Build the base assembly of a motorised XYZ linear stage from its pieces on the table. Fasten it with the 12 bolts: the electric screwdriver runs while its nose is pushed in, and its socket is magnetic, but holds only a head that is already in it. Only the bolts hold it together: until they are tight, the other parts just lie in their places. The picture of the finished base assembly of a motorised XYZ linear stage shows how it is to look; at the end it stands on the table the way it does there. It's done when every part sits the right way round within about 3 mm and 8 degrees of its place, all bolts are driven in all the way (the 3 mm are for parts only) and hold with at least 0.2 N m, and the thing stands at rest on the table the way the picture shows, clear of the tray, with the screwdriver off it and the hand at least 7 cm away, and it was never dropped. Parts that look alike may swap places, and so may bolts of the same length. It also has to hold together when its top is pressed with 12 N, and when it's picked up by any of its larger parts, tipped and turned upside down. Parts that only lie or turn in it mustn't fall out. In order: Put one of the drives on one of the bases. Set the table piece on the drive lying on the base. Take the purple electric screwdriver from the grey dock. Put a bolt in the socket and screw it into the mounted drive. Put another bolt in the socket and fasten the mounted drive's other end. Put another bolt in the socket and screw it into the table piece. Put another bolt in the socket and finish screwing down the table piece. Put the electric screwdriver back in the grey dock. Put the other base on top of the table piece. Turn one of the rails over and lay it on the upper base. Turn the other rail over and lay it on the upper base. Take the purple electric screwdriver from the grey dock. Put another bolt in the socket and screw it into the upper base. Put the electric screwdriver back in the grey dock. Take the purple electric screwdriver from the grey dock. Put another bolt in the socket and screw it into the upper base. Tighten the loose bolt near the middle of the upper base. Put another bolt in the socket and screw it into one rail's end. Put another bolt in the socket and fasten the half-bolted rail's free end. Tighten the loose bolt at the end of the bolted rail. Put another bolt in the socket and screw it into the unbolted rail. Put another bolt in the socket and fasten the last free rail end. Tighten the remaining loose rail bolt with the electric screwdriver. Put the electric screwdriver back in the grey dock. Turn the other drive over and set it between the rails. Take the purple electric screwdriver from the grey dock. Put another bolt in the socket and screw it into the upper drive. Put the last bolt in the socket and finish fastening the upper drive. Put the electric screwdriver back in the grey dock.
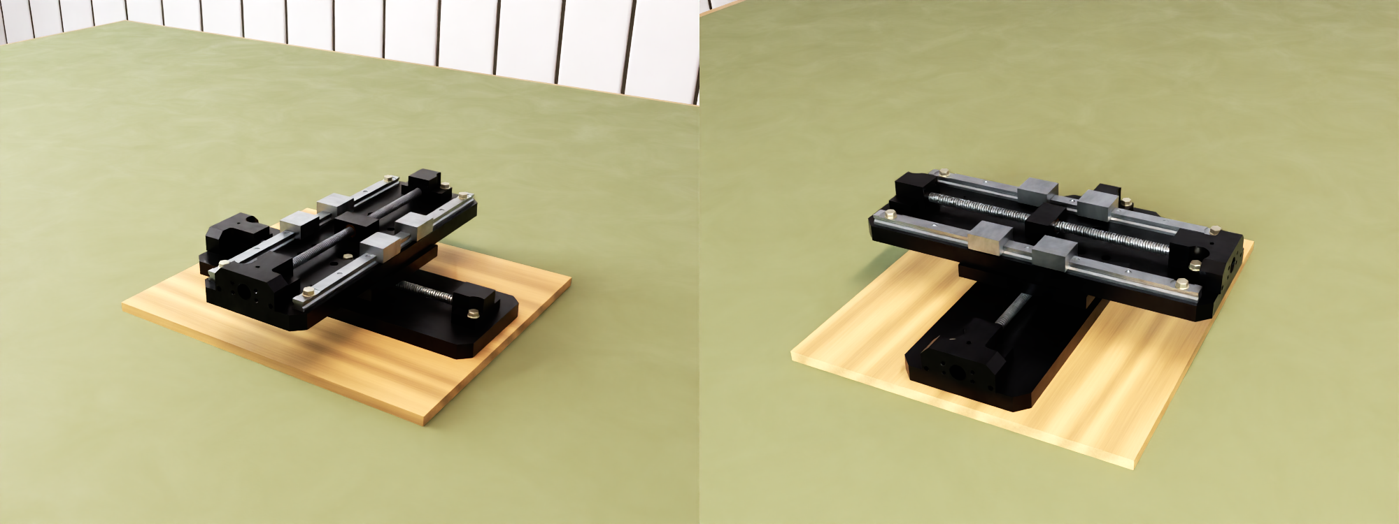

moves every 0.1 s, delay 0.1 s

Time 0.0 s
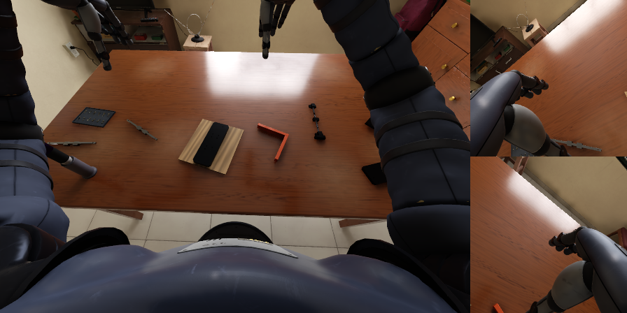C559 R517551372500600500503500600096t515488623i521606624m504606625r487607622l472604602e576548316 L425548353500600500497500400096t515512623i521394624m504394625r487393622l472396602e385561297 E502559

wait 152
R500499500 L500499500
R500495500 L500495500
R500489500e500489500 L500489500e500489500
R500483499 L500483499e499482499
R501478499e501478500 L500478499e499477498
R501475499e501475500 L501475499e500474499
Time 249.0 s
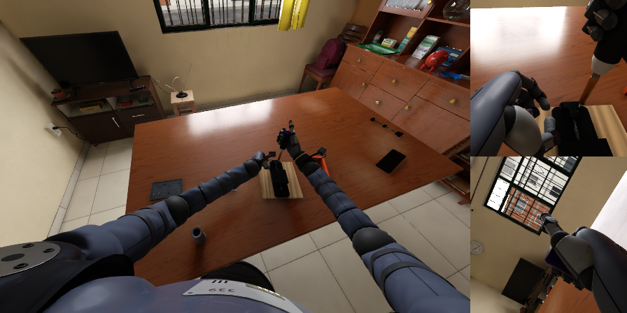C550 R542618384408476532533497594000t564597578i522542584m505539579r489537575l471543574e588613270 L541660373565575515523500403003t518466606i518440607m506456574r490459565l478461559e451617293 E509550

hold
R500499500
hold
hold
hold
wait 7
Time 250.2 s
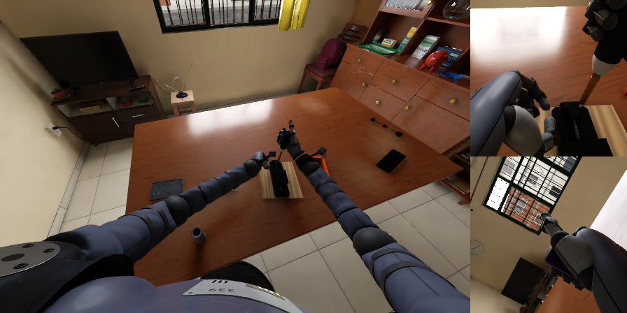C550 R542618384408476532533497594000t564597578i522542584m505539579r489537575l471543574e588613270 L541660373565575515523500403003t518466606i518440607m506456574r490459565l478461559e451617293 E509550

hold
hold
hold
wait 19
R500501499
R500505497
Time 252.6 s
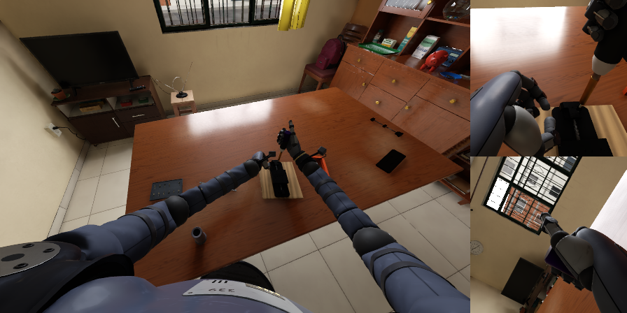C550 R542618384408476532533497594000t564597578i522542584m505539579r489537575l471543574e588613270 L541660373565575515523500403003t518466606i518440607m506456574r490459565l478461559e451617293 E509550

R500507496
hold
hold
hold
hold
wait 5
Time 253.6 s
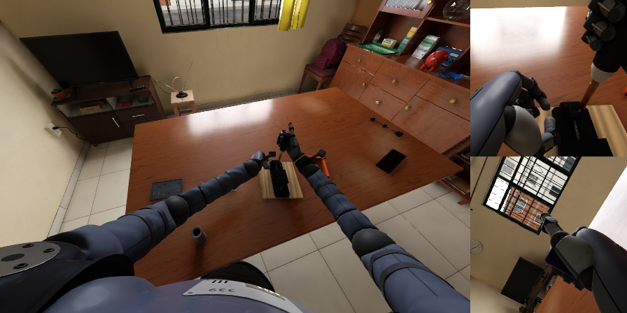C550 R542620383408476532533497594000t564597578i522542584m505539579r489537575l471543574e587614269 L541660373565575515523500403003t518466606i518440607m506456574r490459565l478461559e451617293 E509550

hold
hold
hold
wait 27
R500500500
R499501501
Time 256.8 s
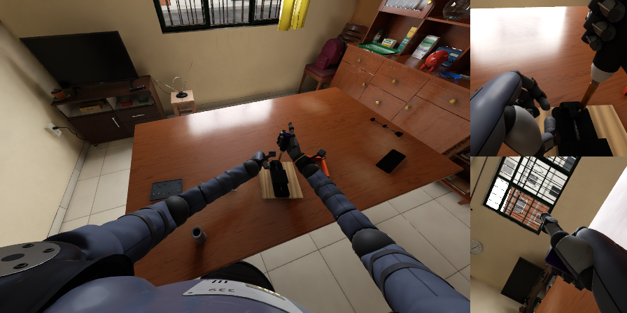C550 R542620383408476532533497594000t564597578i522542584m505539579r489537575l471543574e587614269 L541660373565575515523500403003t518466606i518440607m506456574r490459565l478461559e451617293 E509550

R499502501
R500502501
R500501500
R500501500
R500501500
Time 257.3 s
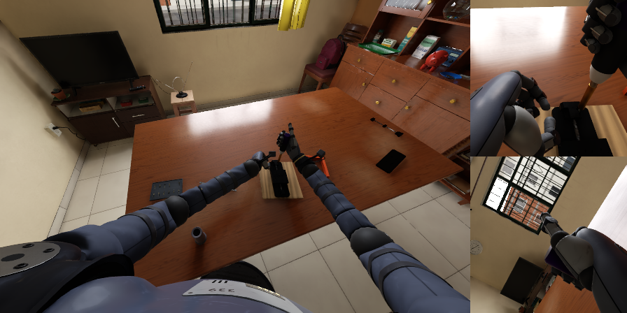C550 R543621383408476532533497594000t564597578i522542584m505539579r489537575l471543574e587613270 L541660373565575515523500403003t518466606i518440607m506456574r490459565l478461559e451617293 E509550

R500501501
hold
R500502500
R500503500
hold
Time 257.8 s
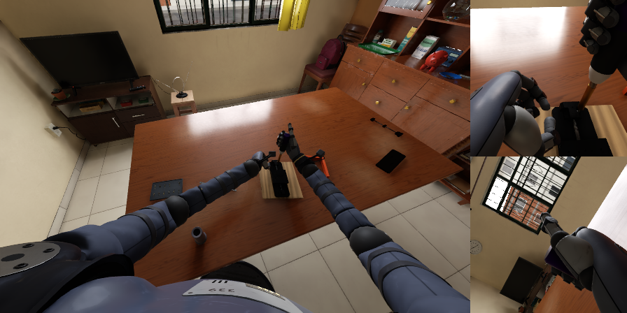C550 R543622384408477532533497594000t564597578i522542584m505539579r489537575l471543574e586613271 L541660374565575515523500403003t518466606i518440607m506456574r490459565l478461559e451617293 E509550

hold
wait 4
R501501499
R501498499
R501497499
hold
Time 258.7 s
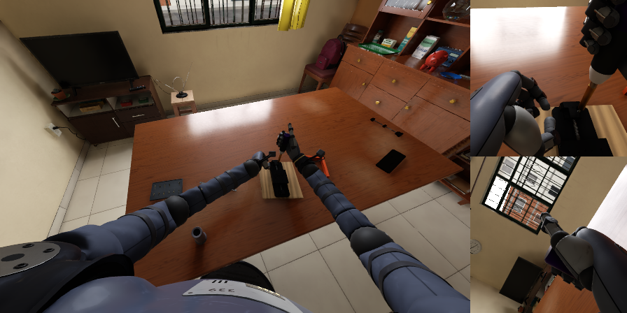C550 R543622383408477532533497594000t564597578i522542584m505539579r489537575l471543574e587613270 L541660373565575515523500403003t518466606i518440607m506456574r490459565l478461559e451617293 E509550

R500497500
hold
R499498500
hold
hold
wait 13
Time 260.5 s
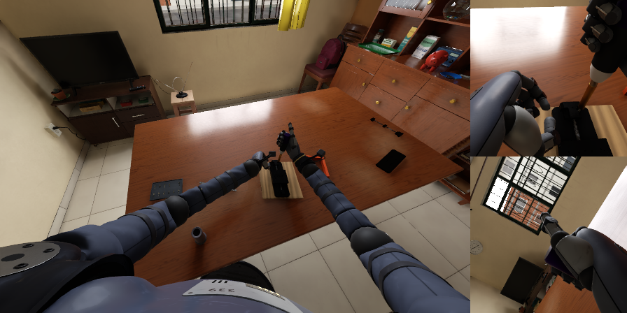C550 R543621383408476532533497594000t564597578i522542584m505539579r489537575l471543574e587613270 L541660373565575515523500403003t518466606i518440607m506456574r490459565l478461559e451617293 E509550

hold
hold
hold
hold
hold
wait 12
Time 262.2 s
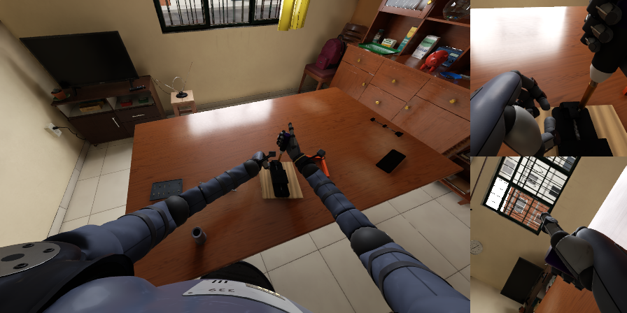C550 R543621383408476532533497594000t564597578i522542584m505539579r489537575l471543574e587613270 L541660373565575515523500403003t518466606i518440607m506456574r490459565l478461559e451617293 E509550

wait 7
R499500500
hold
R499501500
R499501500
R499501500
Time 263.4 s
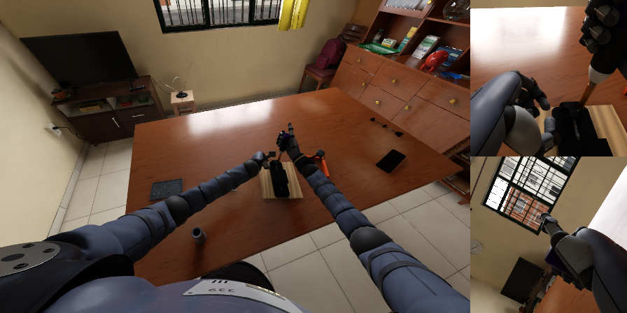C550 R542622384408476532533497594000t564597578i522542584m505539579r489537575l471543574e586613271 L541660373565575515523500403003t518466606i518440607m506456574r490459565l478461559e451617293 E509550

hold
R500500500
R500500501
hold
R499500500
R499500499
R499500499
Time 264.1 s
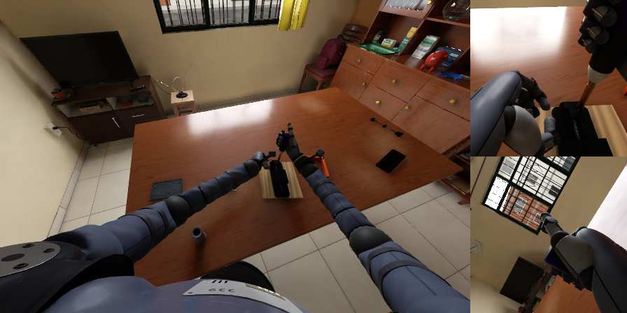C550 R542622384408477532533497594000t564597578i522542584m505539579r489537575l471543574e586613271 L541660374565575515523500403003t518466606i518440607m506456574r490459565l478461559e451617293 E509550

R499500498
hold
R500500498
R501500499
hold
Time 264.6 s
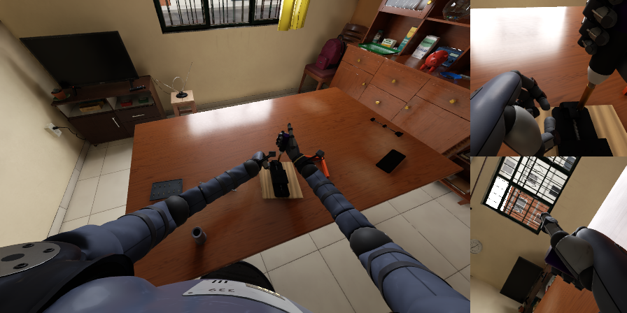C550 R542622383408477531533497594000t565597578i522542584m505539579r489537575l471543574e586614270 L541660373565575515523500403003t518466606i518440607m506456574r490459565l478461559e451617293 E509550

R502501500
R502500501
R502500501500500500500
R501501502
hold
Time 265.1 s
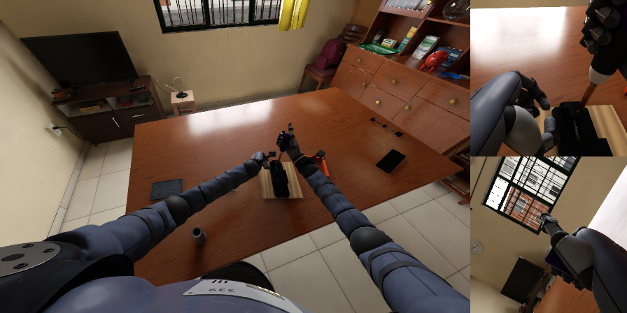C550 R543622383408476531533497594000t564597578i522542584m505539579r489537575l471543574e587613271 L541660374565575515523500403003t518466606i518440607m506456574r490459565l478461559e451617293 E509550

R500501501
R500501501
R499501502
hold
R498499501
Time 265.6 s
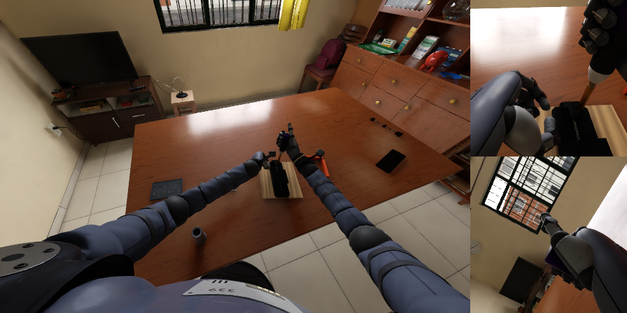C550 R542622384408477532533497594000t564597578i522542584m505539579r489537575l471543574e586613271 L541660374565575515523500403003t518466606i518440607m506456574r490459565l478461559e451617293 E509550

R499498499
R499498497
hold
R500499499
hold
